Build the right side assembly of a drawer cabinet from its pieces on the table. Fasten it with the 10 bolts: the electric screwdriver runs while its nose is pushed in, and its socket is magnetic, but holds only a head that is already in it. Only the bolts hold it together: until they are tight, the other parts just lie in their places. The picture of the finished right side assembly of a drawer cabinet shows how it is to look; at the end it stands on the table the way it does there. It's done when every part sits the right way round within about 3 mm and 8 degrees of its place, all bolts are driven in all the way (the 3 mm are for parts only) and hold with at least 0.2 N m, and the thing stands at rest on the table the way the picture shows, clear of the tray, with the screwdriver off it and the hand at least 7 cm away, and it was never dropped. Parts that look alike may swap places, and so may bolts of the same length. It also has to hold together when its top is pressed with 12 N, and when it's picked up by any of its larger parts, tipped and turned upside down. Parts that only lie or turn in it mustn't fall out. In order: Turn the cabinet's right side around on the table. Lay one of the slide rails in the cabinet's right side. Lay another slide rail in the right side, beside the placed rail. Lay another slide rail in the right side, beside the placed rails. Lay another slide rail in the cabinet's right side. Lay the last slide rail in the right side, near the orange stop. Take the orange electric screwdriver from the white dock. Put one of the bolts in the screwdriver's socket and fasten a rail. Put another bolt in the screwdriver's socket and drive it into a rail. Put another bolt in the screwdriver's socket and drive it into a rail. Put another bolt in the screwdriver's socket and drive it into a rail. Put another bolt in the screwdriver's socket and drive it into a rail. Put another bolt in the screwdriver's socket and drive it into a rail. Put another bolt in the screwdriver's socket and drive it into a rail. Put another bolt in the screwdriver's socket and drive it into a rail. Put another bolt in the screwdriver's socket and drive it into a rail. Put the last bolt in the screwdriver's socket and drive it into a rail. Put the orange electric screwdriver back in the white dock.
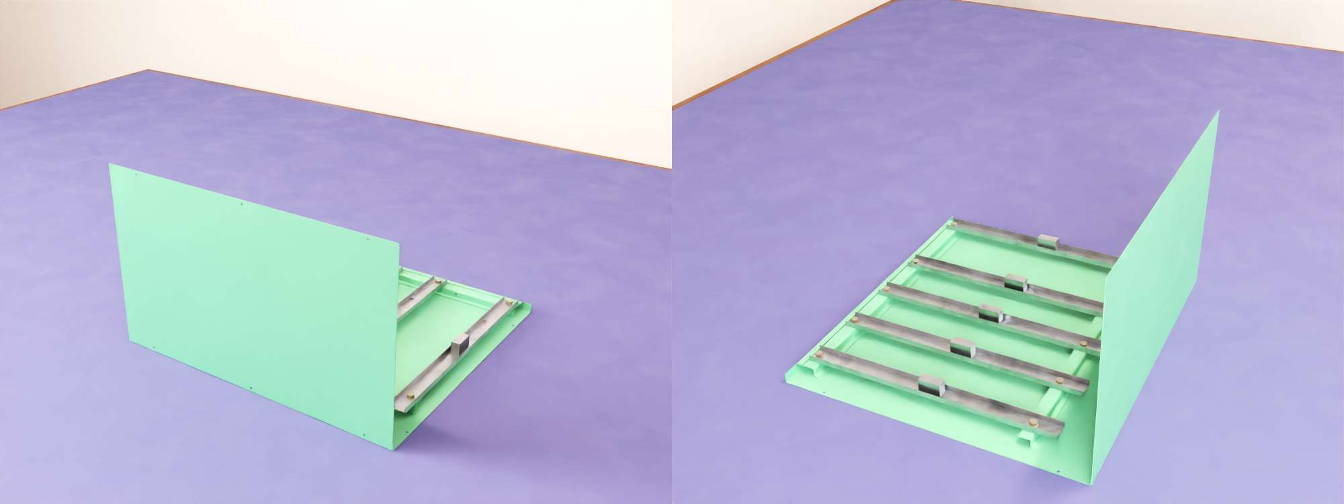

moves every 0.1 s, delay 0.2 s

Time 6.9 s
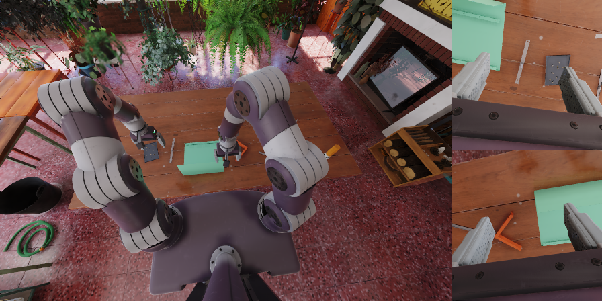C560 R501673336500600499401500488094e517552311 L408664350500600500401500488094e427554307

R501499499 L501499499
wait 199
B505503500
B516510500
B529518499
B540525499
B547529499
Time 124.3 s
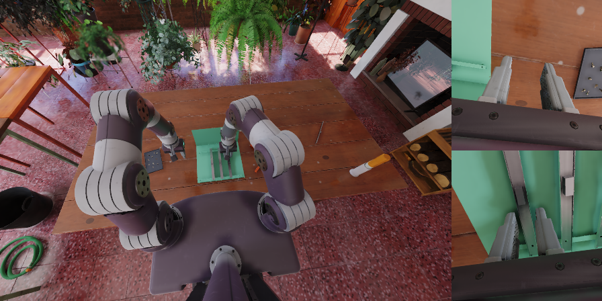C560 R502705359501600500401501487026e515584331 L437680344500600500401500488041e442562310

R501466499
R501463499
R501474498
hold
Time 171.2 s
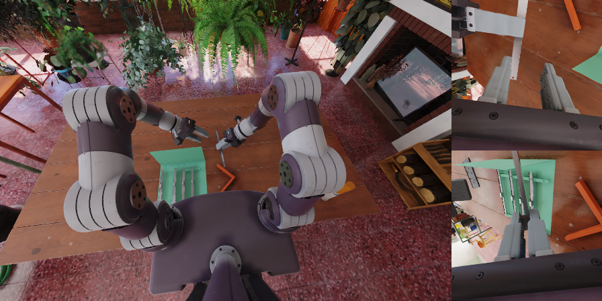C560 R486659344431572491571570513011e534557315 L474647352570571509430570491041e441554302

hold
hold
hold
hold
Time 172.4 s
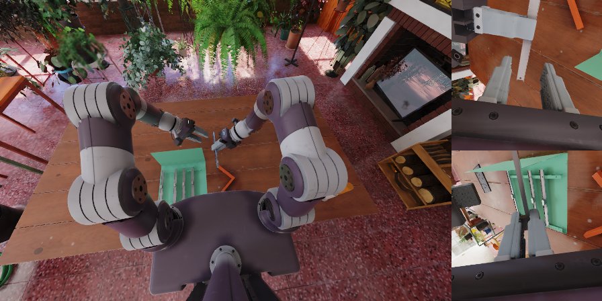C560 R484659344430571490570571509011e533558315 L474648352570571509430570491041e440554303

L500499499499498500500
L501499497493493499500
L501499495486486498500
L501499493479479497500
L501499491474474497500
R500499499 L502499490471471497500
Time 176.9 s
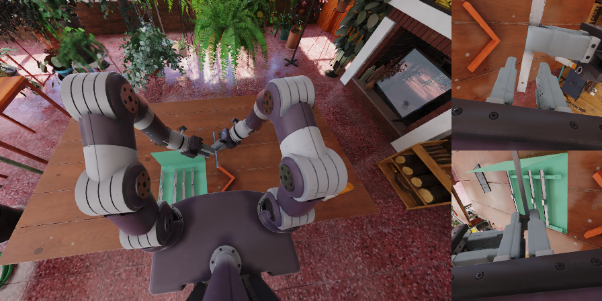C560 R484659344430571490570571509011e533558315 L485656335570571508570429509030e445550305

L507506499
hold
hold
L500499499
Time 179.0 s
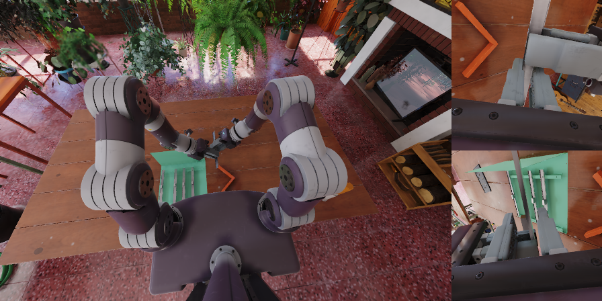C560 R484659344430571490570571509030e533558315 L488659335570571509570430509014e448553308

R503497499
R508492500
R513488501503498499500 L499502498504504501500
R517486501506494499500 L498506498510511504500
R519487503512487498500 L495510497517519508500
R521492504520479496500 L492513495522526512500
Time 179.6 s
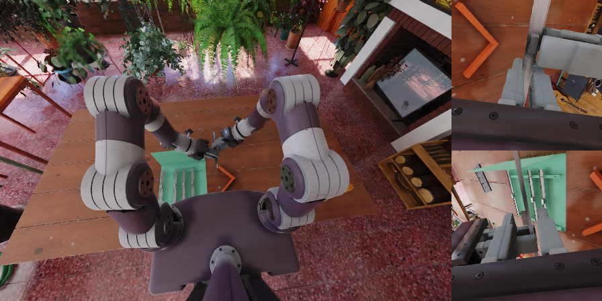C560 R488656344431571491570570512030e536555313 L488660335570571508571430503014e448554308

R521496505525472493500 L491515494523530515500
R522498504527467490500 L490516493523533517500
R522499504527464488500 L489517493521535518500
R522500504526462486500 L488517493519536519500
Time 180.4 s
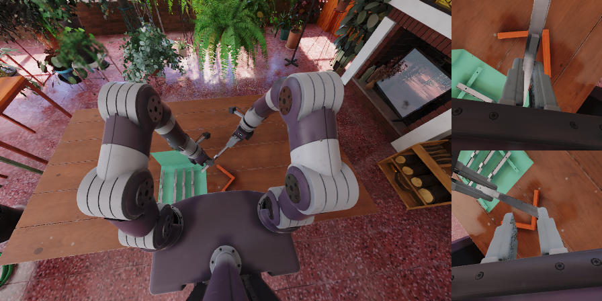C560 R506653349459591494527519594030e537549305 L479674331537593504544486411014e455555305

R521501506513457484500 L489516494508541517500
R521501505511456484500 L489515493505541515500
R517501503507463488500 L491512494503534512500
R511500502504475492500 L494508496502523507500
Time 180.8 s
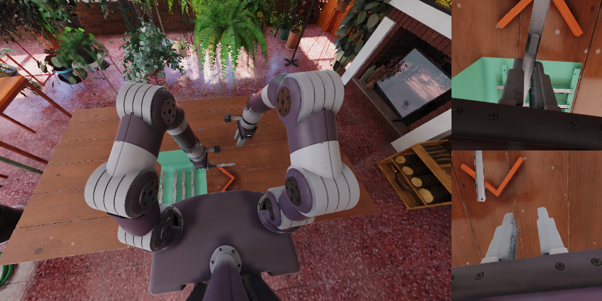C560 R516654351484599497467498595030e535548305 L475681328514599501485503401014e463557310

R507500501502483495500 L496506496501516504500
R506500501501485496500 L496505496500514503500
R506500501501485496500 L496504497500514503500
R506499501501485496500 L495504497500514503500
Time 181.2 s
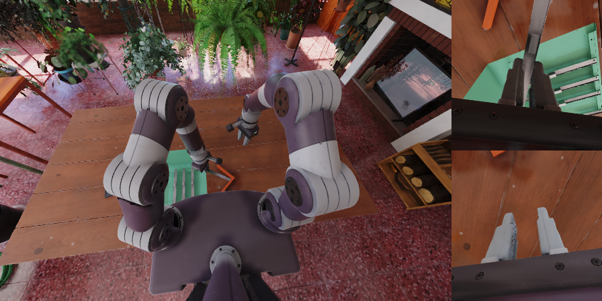C560 R520654353495600498435498576030e534548305 L472685327504600500453502412014e466559313

R509499502501478497500 L494507496500521503500
R513500502501467498500 L493512495500532502500
R516500503501459499500 L493515494500539501500
R517499503500457500500 L492514494500541500500
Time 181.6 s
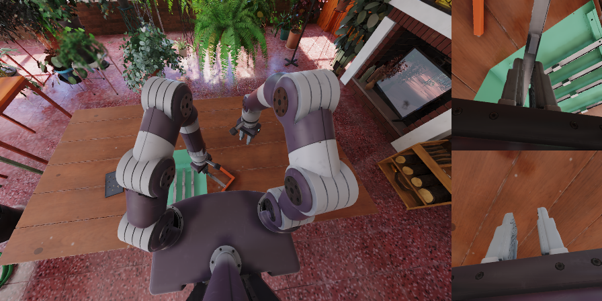C560 R524655354500600499416500554030e535548305 L470687326500600500429500429014e467562317

R515499503500462500500 L493512495500536499500
R511499503500470500500 L495509496500528499500
R506499501500481499500 L497505497500517500500
L498502498501507500500
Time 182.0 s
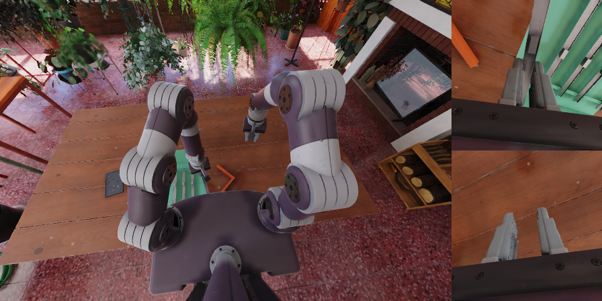C560 R530655355499600499400499499030e538549306 L467694324500600499403500477014e466567321

hold
R500500499 L500499499500500500500
R500500499500500500500
hold
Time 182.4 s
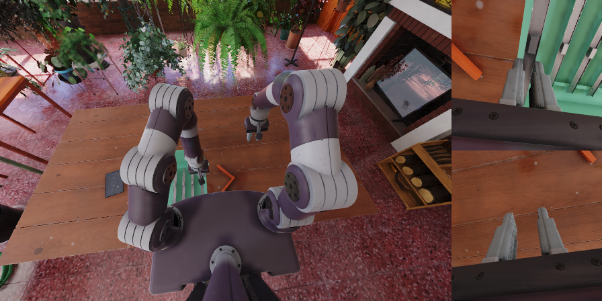C560 R532655356500600499401500487030e538549306 L467695323500600500401500488014e466568321

hold
B497501500
B487504500
L499499498 B473507500
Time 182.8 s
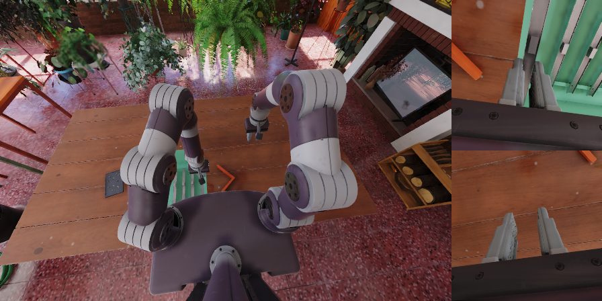C560 R532655355500600499401500487030e538549306 L467695323500600500401500488014e466568321

B465509500
R499496494 B467509500
B479506500
hold
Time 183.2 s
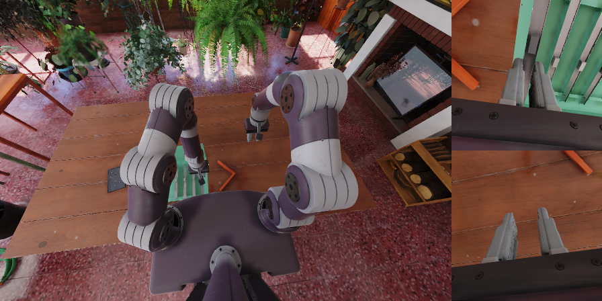C560 R532654355500600499401500487030e538548304 L467694323500600500401500488014e466567319

hold
hold
hold
hold
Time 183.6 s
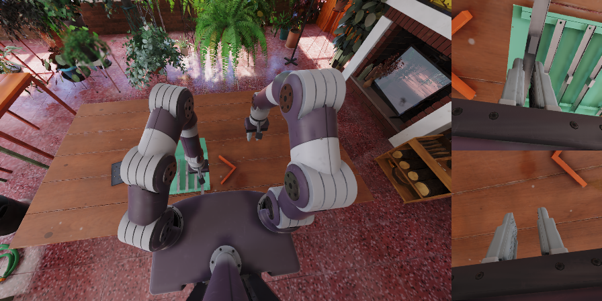C560 R532655356500600499401500487030e538549306 L466695323500600500401500488014e466568321

hold
hold
hold
hold
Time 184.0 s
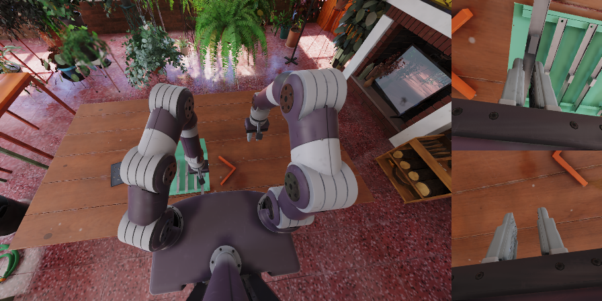C560 R532655356500600499401500487030e538549307 L467694324500600500401500488014e466568322

hold
hold
hold
L499500504
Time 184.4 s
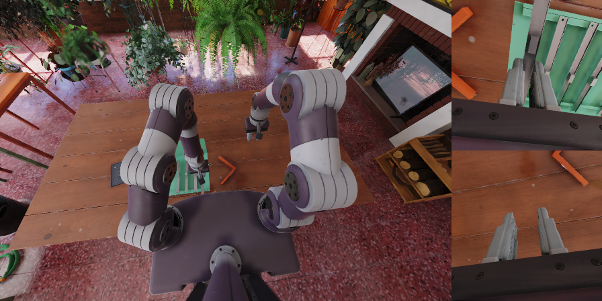C560 R532655356500600499401500487030e538549306 L466695323500600500401500488014e466568321

L498502512
L497505522
L496507533
L496508535
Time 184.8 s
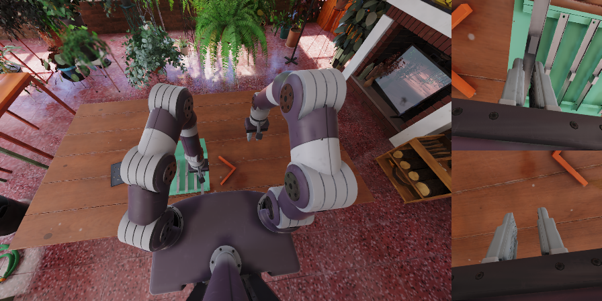C560 R532655356500600499401500487030e538549307 L466696329500600500401500488014e464569323

L497508530
L498509521
L498510511
L499508504
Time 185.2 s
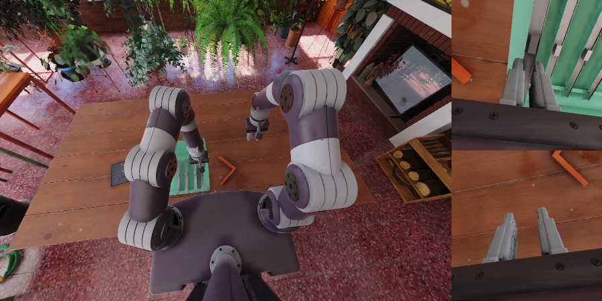C560 R532655356500600499401500487030e538549306 L465699341500600499401500488014e462574327

hold
hold
hold
hold
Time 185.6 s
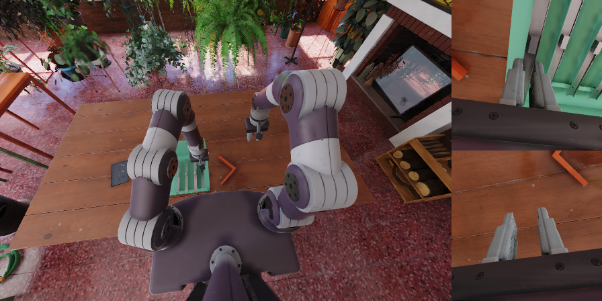C560 R532655356500600499401500487030e538549306 L464702343500600500401500488014e461577328

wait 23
L500504500500499500500
L500514502
L499521502
L499520501
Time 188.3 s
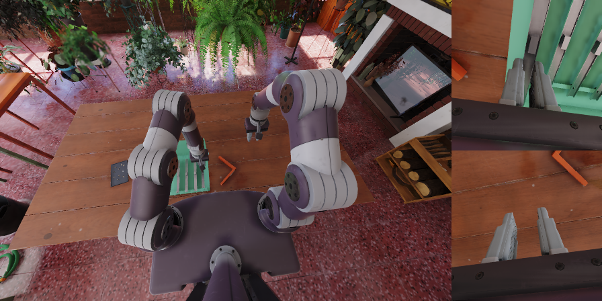C560 R532655356500600499401500487030e538549306 L464705343500600499401500487014e462579329

L500515500
L499510499
L499507499
L499504499
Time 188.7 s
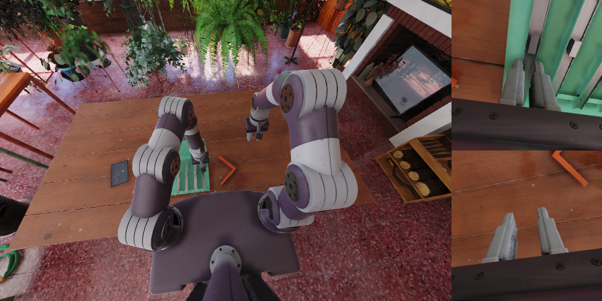C560 R532655356500600499401500487030e538549306 L464712343500600500401500487014e462586331

hold
hold
hold
hold
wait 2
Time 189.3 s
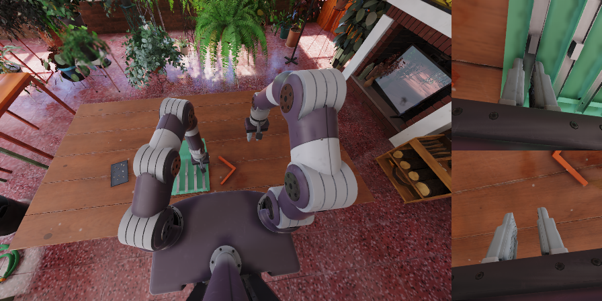C560 R532655356500600499401500487030e538549306 L464713344500600500401500487014e462587332

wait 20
L500501499
hold
L501500498
L501501498
L501501499
hold
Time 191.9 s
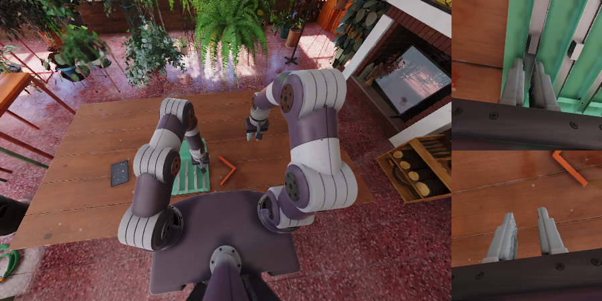C560 R532655356500600499401500487030e538549306 L464713344500600500401500487014e462587332

hold
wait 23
L500501499500500500514
L500501499500500500511
hold
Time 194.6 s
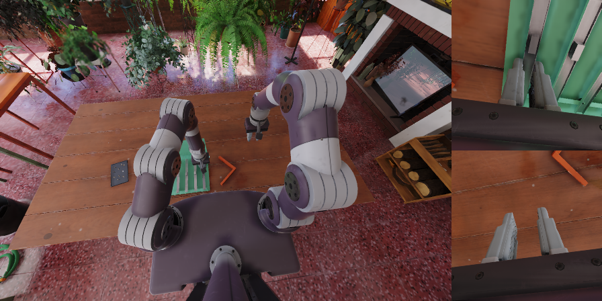C560 R532655356500600499401500487030e538549307 L464713344500600500401500487027e462587332

hold
hold
L500496499
L500491499
L500484500
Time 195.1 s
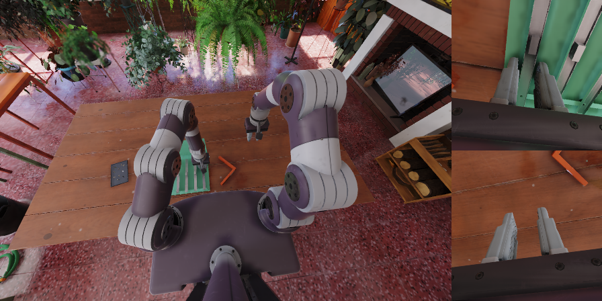C560 R532655356500600499401500487030e538549306 L464713343500600500401500487025e462587332

L500476500500500500516
L500468499
L499463498
L499472498
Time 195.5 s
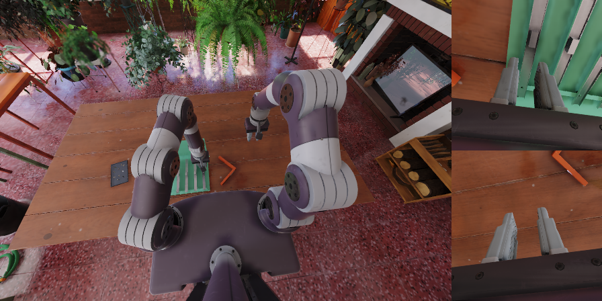C560 R532655356500600499401500487030e538549306 L464704344500600500401500487041e462578328

L500488499
L500498499
hold
hold
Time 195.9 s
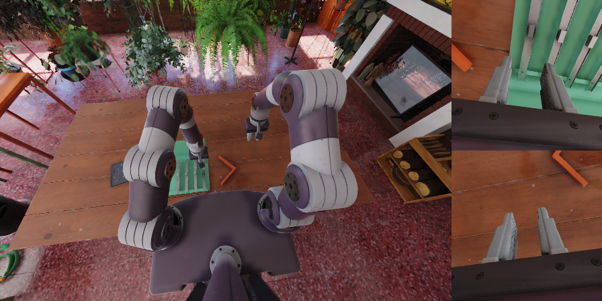C560 R532655356500600499401500487030e538549307 L464697344500600500401500487041e461572326

hold
hold
hold
hold
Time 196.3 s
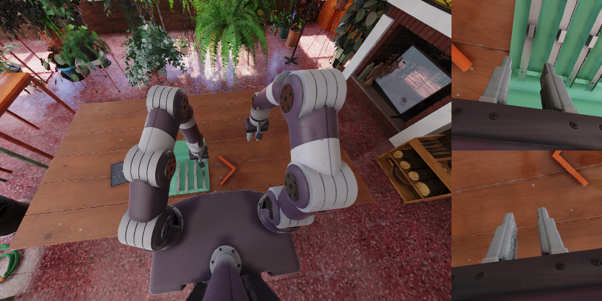C560 R532655356500600499401500487030e538549306 L464697343500600500401500487041e461572326

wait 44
R500498499
R506490498500502500500
R514480496500505500500
R529482493500510500500
R545491489500515500500
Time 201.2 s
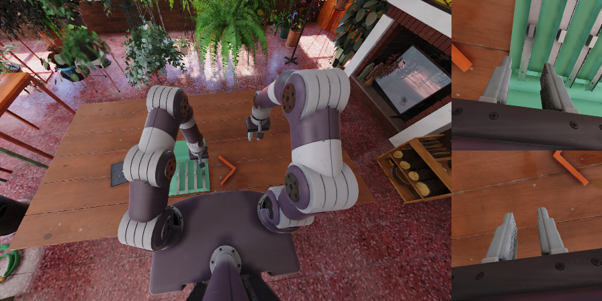C560 R535651355500600499400500490030e539547304 L464697343500600500401500487041e461572325

R554498487500518499500
R556501486500519499500
R556504485500519499500
R554506483500519499540
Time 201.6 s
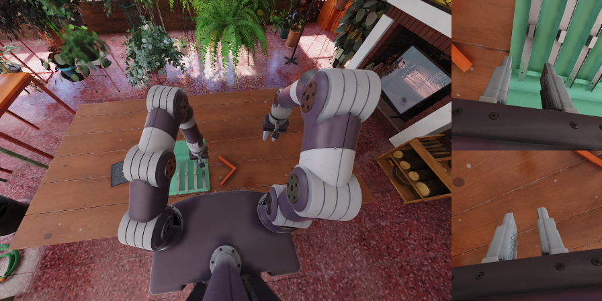C560 R558649350499600499402499518030e547545300 L464697344500600500401500487041e461572326

R553505479500519499540
R552503477500519498540
R550504475499518498524
R548506473499518499500
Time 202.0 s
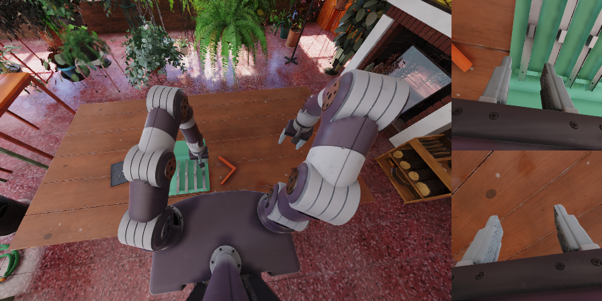C560 R578651343499600500409499542084e556545298 L464697343500600500401500487041e461572326

R548506471500519499500
R548505469500519498500
R549504471499518498500
R551504475499518499500
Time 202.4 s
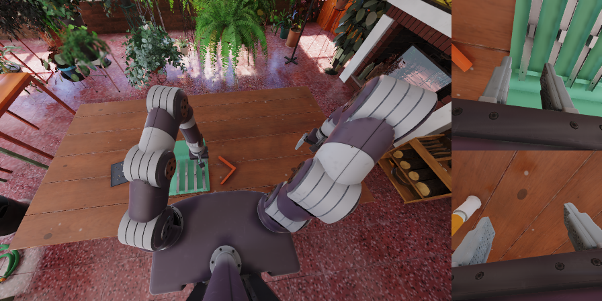C560 R598654332499600500424499565094e566547295 L464697344500600500401500487041e461572326

R552503478499517499500
R553502479500516499500
R548502478500515498500
R542502478499513498500
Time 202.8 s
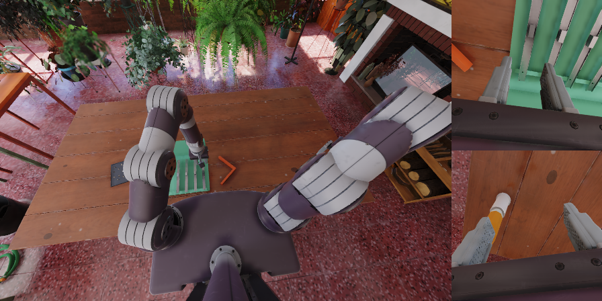C560 R623655322498600500444499583094e578551293 L464697344500600500401500487041e461572326

R532501482499510499500
R523500487500507499500
R512500492500504499500
hold
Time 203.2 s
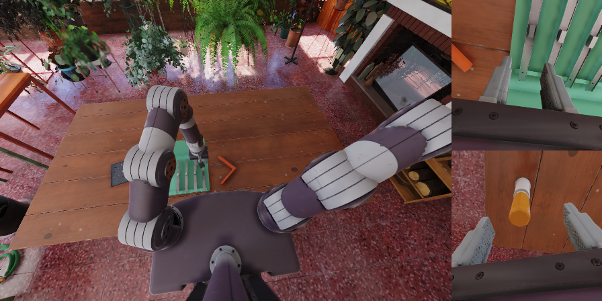C560 R635656315499600500456499590094e586555291 L464697344500600500401500487041e460572326

hold
hold
R500499499
hold
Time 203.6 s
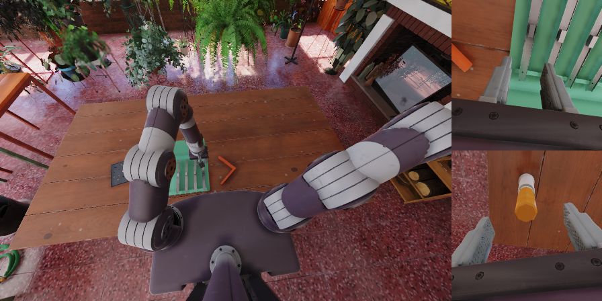C560 R635656315499600500456500590094e587556291 L464697344500600500401500487041e460572326

hold
hold
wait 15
R499502499500502499460
R500515499500510499460
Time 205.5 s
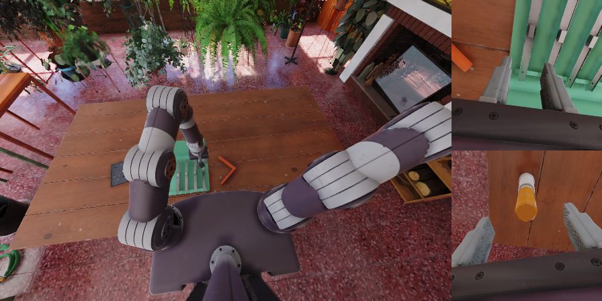C560 R636656315499600500456500590094e587556291 L464697344500600500401500487041e460572326

R501529499500515500467
R502540498500513500500
R501544498500509499500
R500538499
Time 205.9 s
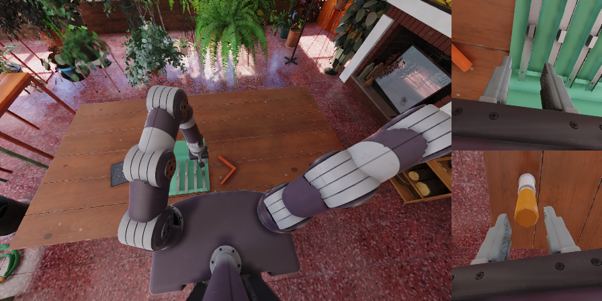C560 R636665315499600499470500595046e592562293 L464697344500600500401500487041e461572326

R499529500
R499520500
R498513499
hold
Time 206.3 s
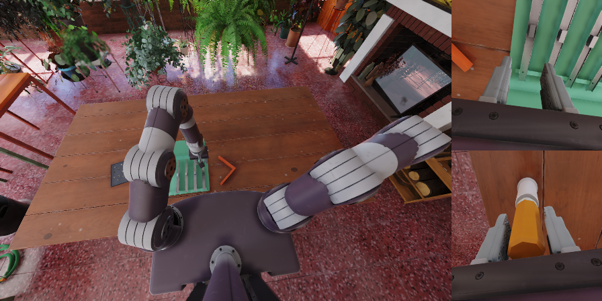C560 R636681315500600499475501597046e596571296 L464697344500600500401500487041e460572326

R499501499
hold
hold
R499498499500500500460
R499498499500500500460
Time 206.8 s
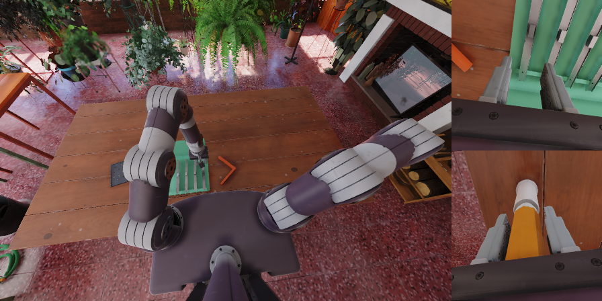C560 R636683315500600499475501597046e597572296 L464697344500600500401500487041e460572326

R499499499500500500460
hold
hold
R499499499501500500490
R499499499501500500490
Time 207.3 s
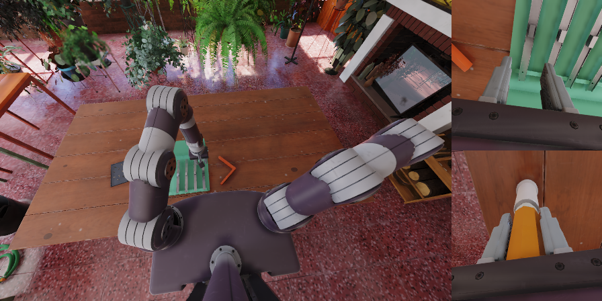C560 R636683315500600499475501597035e597572296 L464697344500600500401500487041e460572326

R499499499500500500490
hold
hold
hold
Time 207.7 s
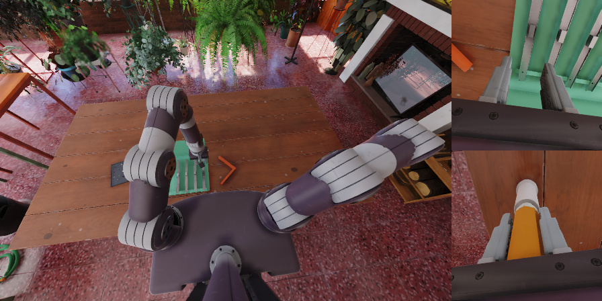C560 R636683315500600499475501597035e597571296 L464697344500600500401500487041e460572326

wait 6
R499496499
R500493499
R500485499
R500476499
R499467500
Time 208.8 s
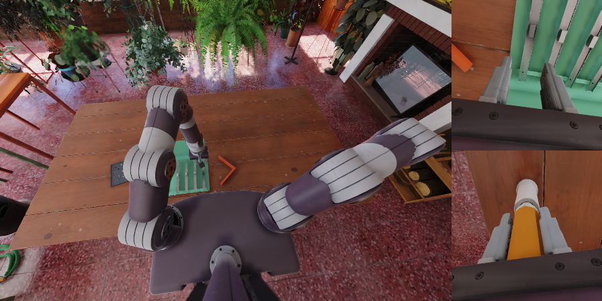C560 R636681315500600499475501597035e596570295 L464697343500600500401500487041e460572326

R499460500
R499458499
R499461499
R499468499
